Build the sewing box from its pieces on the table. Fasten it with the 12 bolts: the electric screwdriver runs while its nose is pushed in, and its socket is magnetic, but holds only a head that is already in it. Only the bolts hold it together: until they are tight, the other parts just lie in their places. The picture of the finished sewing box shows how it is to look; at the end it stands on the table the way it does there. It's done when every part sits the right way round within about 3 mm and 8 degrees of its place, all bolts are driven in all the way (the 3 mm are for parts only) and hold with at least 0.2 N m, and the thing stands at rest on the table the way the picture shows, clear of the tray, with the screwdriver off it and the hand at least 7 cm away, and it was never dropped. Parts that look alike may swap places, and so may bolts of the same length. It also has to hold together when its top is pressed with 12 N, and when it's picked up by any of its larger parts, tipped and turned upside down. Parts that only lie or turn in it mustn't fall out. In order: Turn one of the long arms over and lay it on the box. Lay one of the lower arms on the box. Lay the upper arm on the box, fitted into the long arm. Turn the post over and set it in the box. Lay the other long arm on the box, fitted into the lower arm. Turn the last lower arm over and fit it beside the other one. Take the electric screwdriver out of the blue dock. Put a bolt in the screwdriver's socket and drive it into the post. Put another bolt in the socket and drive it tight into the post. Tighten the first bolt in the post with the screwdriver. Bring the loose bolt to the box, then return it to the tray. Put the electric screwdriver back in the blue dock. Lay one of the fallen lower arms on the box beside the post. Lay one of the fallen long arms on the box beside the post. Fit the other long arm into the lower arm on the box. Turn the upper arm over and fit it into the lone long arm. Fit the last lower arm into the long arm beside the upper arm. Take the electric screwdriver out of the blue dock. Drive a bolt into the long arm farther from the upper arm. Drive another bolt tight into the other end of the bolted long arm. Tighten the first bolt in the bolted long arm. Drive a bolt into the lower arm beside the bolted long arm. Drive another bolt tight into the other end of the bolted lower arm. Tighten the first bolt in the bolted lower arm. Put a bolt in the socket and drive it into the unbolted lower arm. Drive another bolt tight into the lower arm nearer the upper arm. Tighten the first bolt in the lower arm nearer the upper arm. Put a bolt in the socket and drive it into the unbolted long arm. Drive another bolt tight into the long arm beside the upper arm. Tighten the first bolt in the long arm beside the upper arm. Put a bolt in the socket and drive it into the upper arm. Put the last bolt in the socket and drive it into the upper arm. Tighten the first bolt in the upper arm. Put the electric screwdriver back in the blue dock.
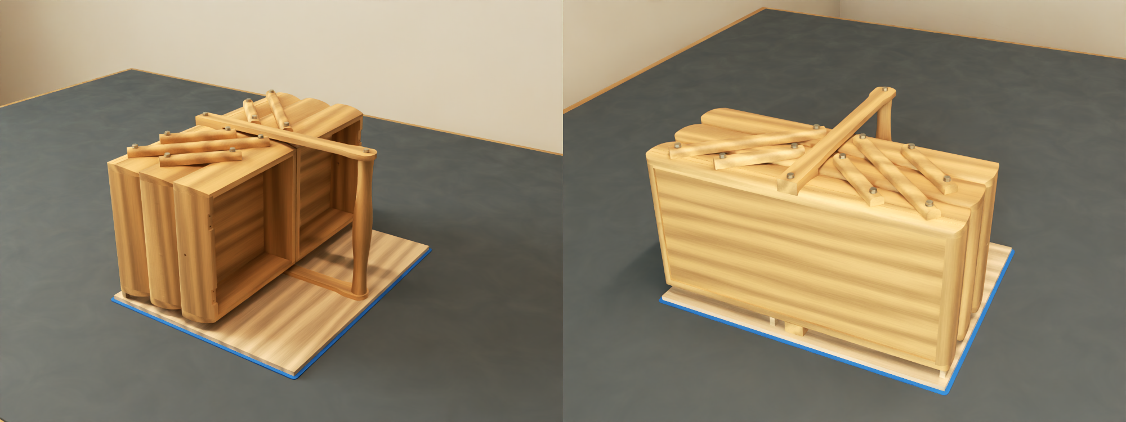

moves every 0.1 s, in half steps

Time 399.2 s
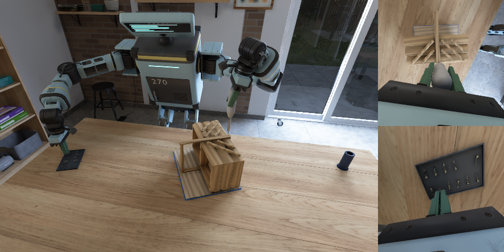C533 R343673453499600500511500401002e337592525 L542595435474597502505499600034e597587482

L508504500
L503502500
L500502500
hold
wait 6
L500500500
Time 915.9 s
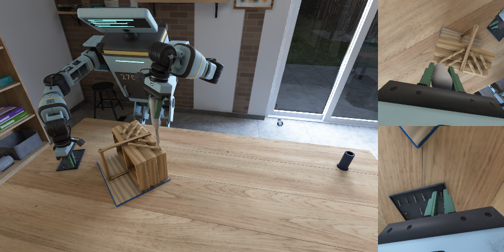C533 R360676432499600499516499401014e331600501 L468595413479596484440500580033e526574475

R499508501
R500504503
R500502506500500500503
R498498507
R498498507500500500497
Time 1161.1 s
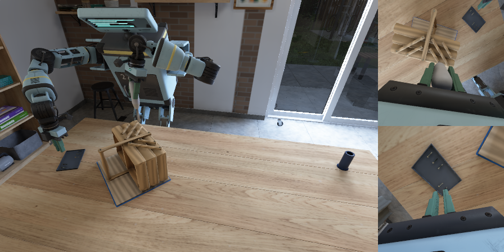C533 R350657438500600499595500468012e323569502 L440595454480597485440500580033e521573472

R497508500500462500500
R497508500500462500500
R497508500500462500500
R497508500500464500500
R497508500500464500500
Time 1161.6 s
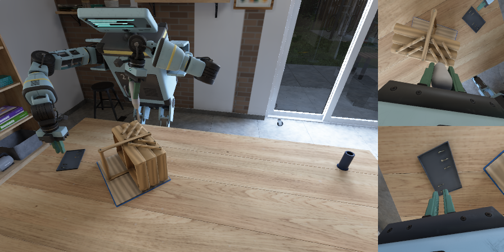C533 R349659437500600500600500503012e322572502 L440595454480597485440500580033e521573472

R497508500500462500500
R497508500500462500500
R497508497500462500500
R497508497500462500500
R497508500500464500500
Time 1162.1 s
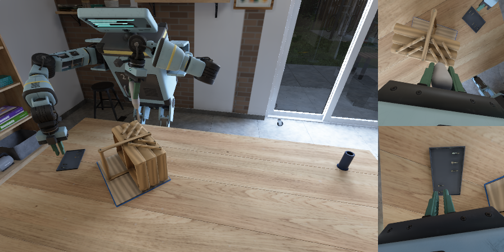C533 R348661437500600500592501538012e322575502 L440595454480597485440500580033e521573472

R497506500500464500500
R497506500500462500500
R497508500500462500500
R497508500500464500500
R497508500500464500500
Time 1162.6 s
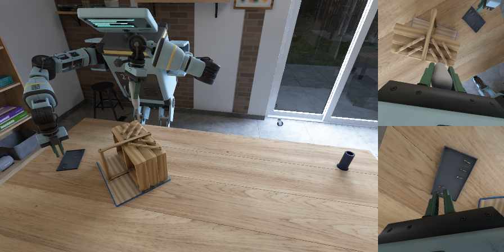C533 R347663437500600500573501568012e321578503 L440595454480597485440500580033e521573472

R497508500500462500500
R497508497500462500500
R497506497500464500500
R497508500500464500500e501502499
R497508500500464500500
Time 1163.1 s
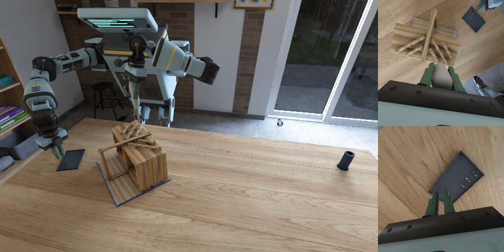C533 R346665436499600500545500589012e321580503 L440595454480597485440500580033e521573472

R499506499500462500500
R499508499500462500500
R497508500500462500500
R496508499500464500500
R496508499500464500500
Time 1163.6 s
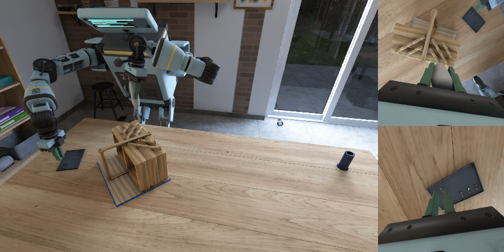C533 R346668436500600500511500599012e322582502 L440595454480597485440500580033e521573472

R499510499500464500500
R499512499500470500500
R499514499500478500500
R500514500499488499500
R500512500499494499500
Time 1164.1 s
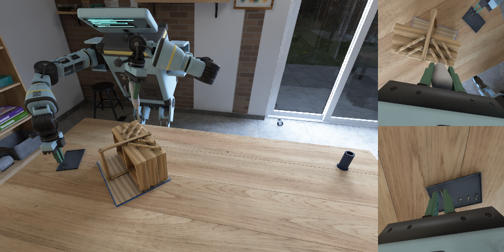C533 R346671435500600499489501599012e322584502 L440595454480597485440500580033e521574472

R499508501500498500500
hold
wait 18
R503502500
R506504500
R507506502
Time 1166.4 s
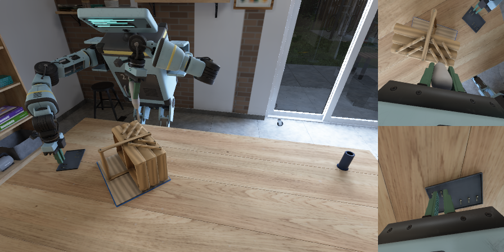C533 R346672435500600499489501599012e322585502 L440595454480597485440500580033e521574472

R508506500
R510508502
R508508500
R507506502
R507506502
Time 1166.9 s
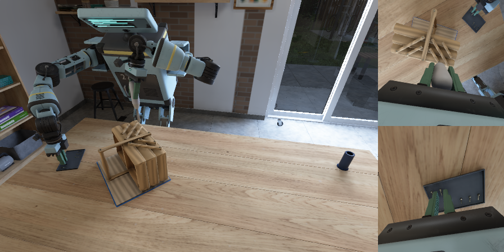C533 R348674436500600499489501599012e324586502 L440595454480597485440500580033e521574472

R508506500
R508508500
R506508500500502500500
R504510501
R503508500
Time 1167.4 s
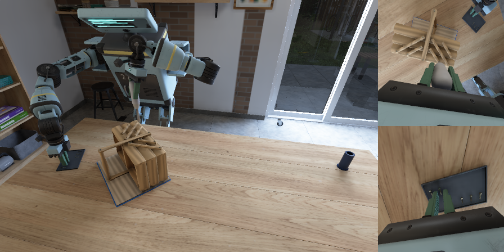C533 R350676436500600499490501599012e325588501 L440595454480597485440500580033e521574472

R500508500
R500506500
R500504500
R500504500
hold
R500500500
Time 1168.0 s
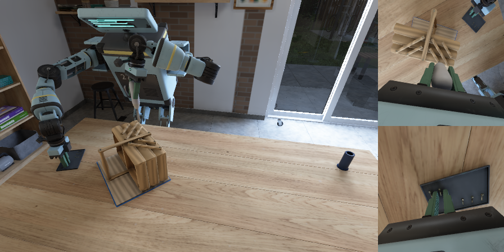C533 R350678436500600499490501599012e325589501 L440595454480597485440500580033e521573472

hold
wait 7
R500500500500500500497
hold
R499500499500500500497
hold
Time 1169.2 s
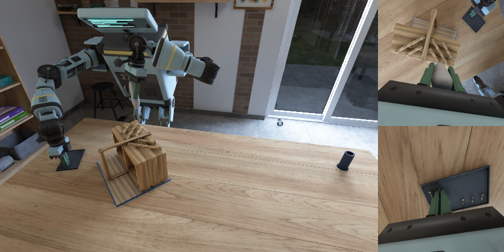C533 R350678436500600500490500599002e325589501 L440595454480597485440500580033e521574472

R500500500500500500497
R501496501
R501490501
R500486500500500500507
R500484500
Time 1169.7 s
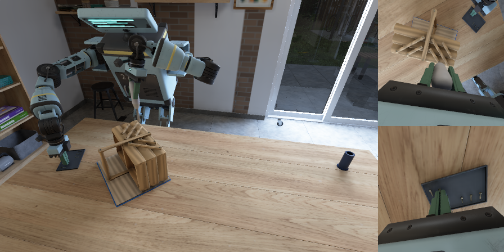C533 R350675436500600500490500599001e325588501 L440595454480597485440500580033e521574472

R500484500
R500486500
R500492500
hold
hold
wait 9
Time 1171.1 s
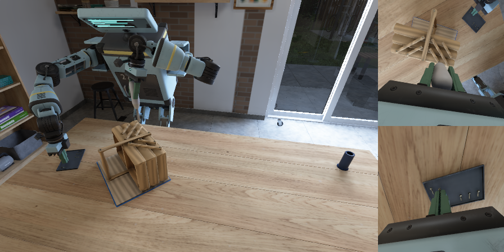C533 R350673436500600500490500599002e324586501 L440595454480597485440500580033e521574472

Le493516496
Le483536491
Le476546490
Le475546491
Le470546492
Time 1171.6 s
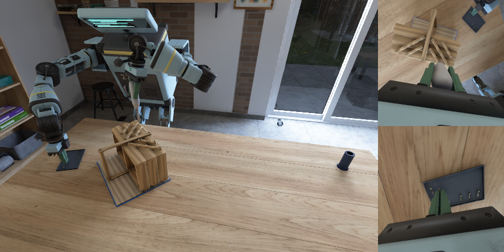C533 R350673436500600500490500599002e324586501 L440595454480597485440500580033e517582470

Le470542492
Le479530495
hold
hold
hold
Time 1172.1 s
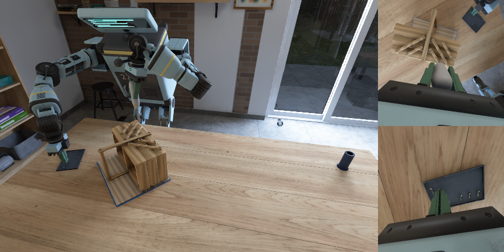C533 R350673436500600500490500599002e324586501 L440595454480597485440500580033e512589469

hold
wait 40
L503502503
L506506506
L506506506
L504504501
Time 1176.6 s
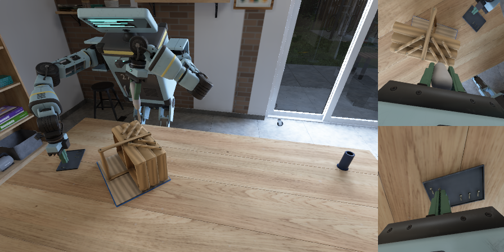C533 R350673436500600500490500599002e324586501 L441596455480597485440500580033e513590470

hold
hold
hold
hold
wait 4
L499500501
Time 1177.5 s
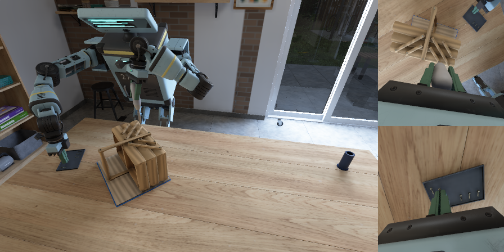C533 R350673436500600500490500599002e324586501 L441597454480597485440500580033e514590470

L499502501
L500502500
L500502500
L499502499
hold
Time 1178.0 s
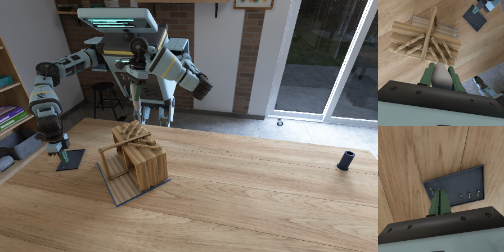C533 R350673436500600500490500599002e324586501 L441598454480597485440500580033e514590470

L500502500
L500502500
L500502500
hold
L500502500
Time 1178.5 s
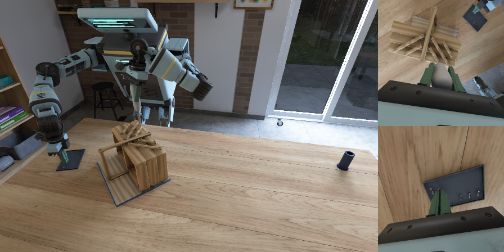C533 R350673436500600500490500599002e324586501 L441599454480597485440500580033e514591470

L501502501
L501502501
hold
L500500500
L500502500
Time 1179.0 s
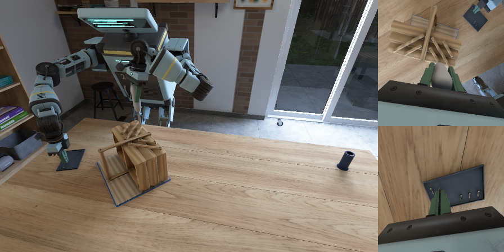C533 R350673436500600500490500599002e324586501 L441599454480597485440500580033e514591470

hold
L501502501
hold
L499502501
hold
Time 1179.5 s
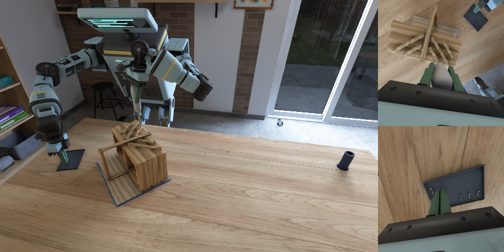C533 R350673436500600500490500599002e324586501 L441600454480597485440500580033e515592471

hold
hold
hold
Le489518500
hold
hold
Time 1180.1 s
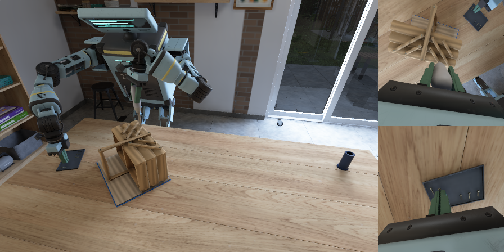C533 R350673436500600500490500599002e324586501 L441600454480597485440500580033e513594470

L500500500
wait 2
L500500500
hold
L501500499
hold
L503498500
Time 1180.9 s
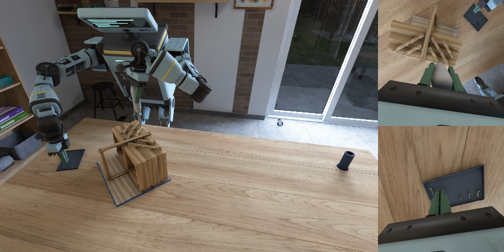C533 R350673436500600500490500599002e324586501 L441600454480597485440500580033e513594470

hold
L500500503
L499500504
hold
L497500500
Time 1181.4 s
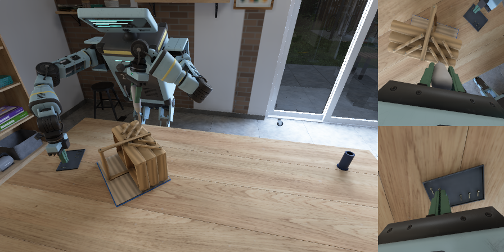C533 R350673436500600500490500599002e324586501 L441600455480597484440500580033e513594470

hold
L497500497
hold
L501500499
hold
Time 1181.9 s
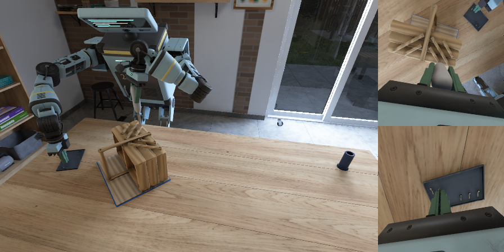C533 R350673436500600500490500599002e324586501 L441600454480597485440500580033e513594470

L503500500
hold
L501500501
hold
hold
L500500500
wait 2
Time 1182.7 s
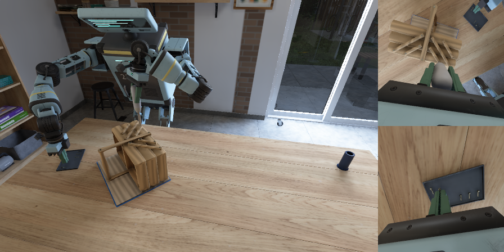C533 R350673436500600500490500599002e324586501 L441600454480597485440500580033e513594471

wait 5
L500502500
L500506500
L500508500
L500508500
L500508500
L500508500
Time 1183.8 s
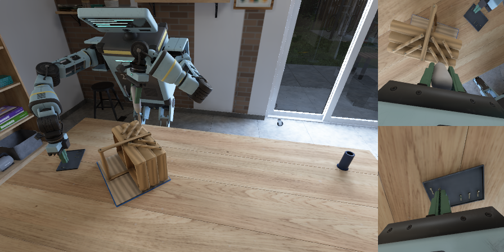C533 R350673436500600500490500599002e324586501 L441601454480597485440500580033e513594471

L500508500
L500510500
hold
hold
L500508500
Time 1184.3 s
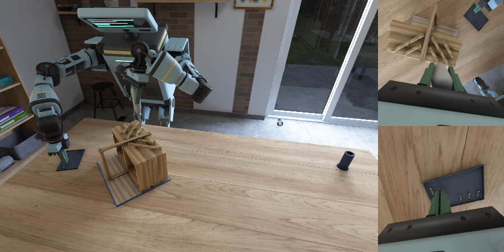C533 R350673436500600500490500599002e324586501 L441601454480597484440500580033e513595471

L500510500
hold
hold
L500510500
hold
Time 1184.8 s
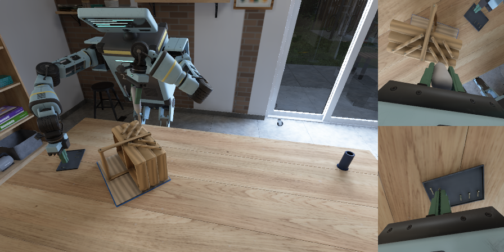C533 R350673436500600500490500599002e324586501 L441601454480597484440500580033e513595471

hold
hold
hold
hold
hold
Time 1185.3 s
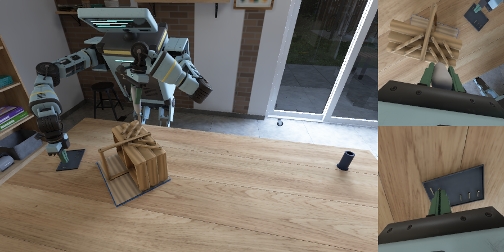C533 R350673436500600500490500599002e324586501 L441602454480597484440500580033e513595471

L500510500
hold
hold
L500502500
L500492500
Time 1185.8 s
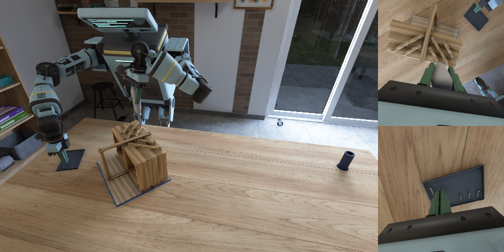C533 R350673436500600500490500599002e324586501 L441601454480597484440500580033e513595471

L500488500e503484497
L500488500e509476497
L501484501
L501488501e508480500
hold
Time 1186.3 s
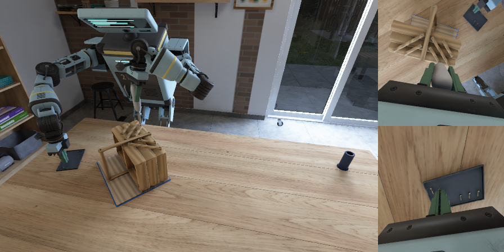C533 R350673436500600499490501599002e324586501 L441599454480597485440500580033e515590470

hold
hold
hold
hold
hold
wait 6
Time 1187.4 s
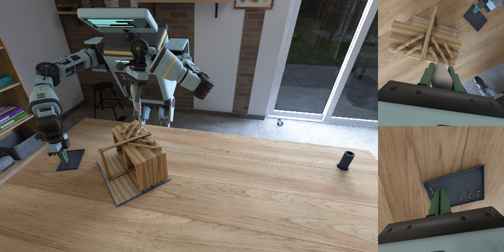C533 R350673436500600500490500599002e324586501 L441599454480597485440500580033e515590470

R500496500 L500492500e503490500
R500492500500504500500 L497484500e504478499
R500488500500510500500 L492474500e499464496
R500486503500518500500 L480468500e490456493
R501486501500526500500 L455470496e472448488
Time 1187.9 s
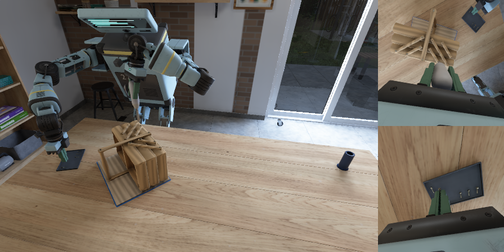C533 R350670436500600499497501600002e323584501 L439594454480597485440500580033e515583470

R501490501500532500500 L429480496e454442486
R501492501500536500500 L412486493e442436489
R503492500500538500500 L404488492e435430493
R504494501500538500500 L401490492e425446494
R503494503500538500500 L401492492
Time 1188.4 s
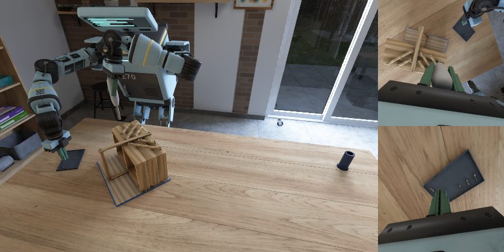C533 R351668436500600500530500595002e324582501 L416590452480597485440500580033e498567466

R501490501500538500500 L403490494
R501490501500538500500 L403488494
R503492503500536500500 L412492495
R504492501500536500500 L425498497e430486511
R503492500500538500500 L451500498
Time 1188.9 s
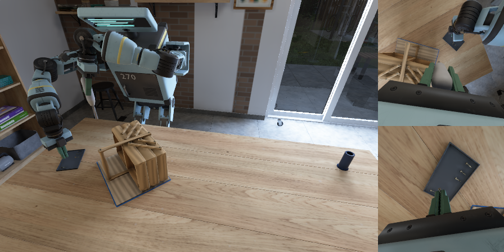C533 R351666437500600500562500578002e324580502 L392589450480597485440500580033e474563467

R503490500500538500500 L476502498
R503492503500536500500
R504490501500536500500
R501492501500538500500
R501494501500538500500 L500498500
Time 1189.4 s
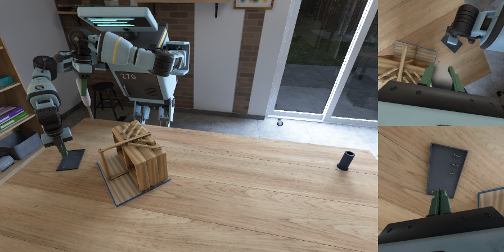C533 R352663437500600500586500551002e323578502 L389590449480597485440500580033e472562468

R503494503500536500500
R504492501500536500500
R503490500500538500500
R503490500500538500500
R501492501500538500500
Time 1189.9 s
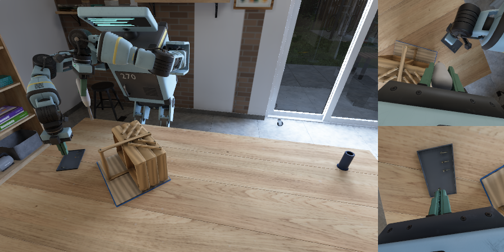C533 R353661437500600500598500518002e323576502 L389590449480597485440500580033e472562468

R501492501500538500500
R501492501500538500500e501486499
R504492501500536500500
R504492501500536500500
R501490501500538500500
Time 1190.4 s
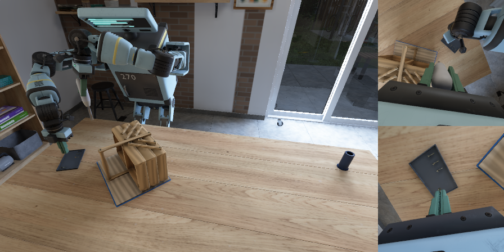C533 R354659438500600500598500482002e324573502 L389589449480597485440500580033e472563468

R501492501500538500500
R501492501500538500500
R506490503503534500500
R507488504506534497500
R510486507511532492500
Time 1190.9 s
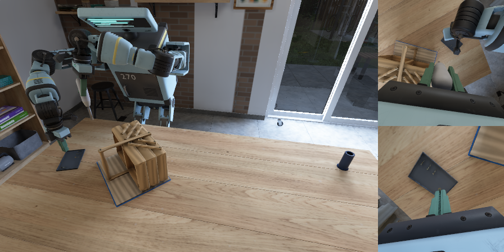C533 R355657439501600502586500450002e324571502 L389590449480597485440500580033e472563468

R511484509516528488500
R517482512522524485500
R518480513522522482500
R520480515520524481500
R521478516520524478500
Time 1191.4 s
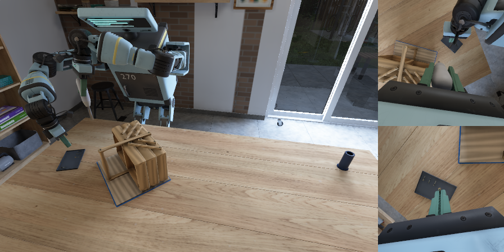C533 R359651442520596519570500428002e325575501 L389590449480597485440500580033e472563468

R522480515520522478500
R522482515519522476500
R525484515517524475500
R525484515517524475500
R524484513515524475500
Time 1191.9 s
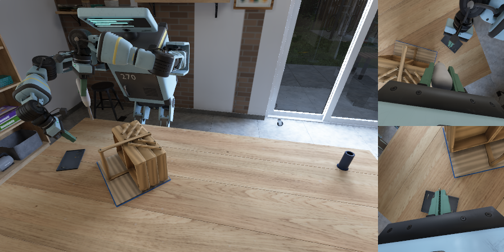C533 R365646446543586528554500416002e322578502 L389590449480597485440500580033e472563467

R524484513513522473500
R525486512513522473500
R528486512512524472500
R527486510512524472500
R525484509509524472500e468514522
